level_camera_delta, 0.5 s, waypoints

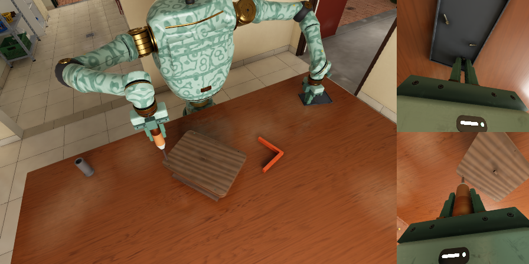R -206 553 482, 0 100 0, 96 0 28, 34. L 496 825 885, 0 100 0, 20 0 -98, 10. Base. Camera 840, -9 75 65, 99 11 0

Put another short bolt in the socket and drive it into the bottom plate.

R499516499500500500490 L500501500500500500501 B500500500
